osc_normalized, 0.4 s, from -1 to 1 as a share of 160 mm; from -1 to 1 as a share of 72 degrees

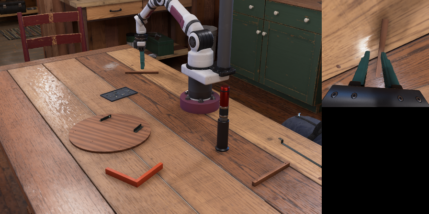R 5 -514 798, 0 -1 -100, 54 84 -1, 28. Camera 964 1347 1509, -45 -79 -41, -86 50 -2

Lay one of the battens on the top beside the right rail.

[0.062, 0.056, -0.135, 0.000, 0.000, 0.000, 0.31]
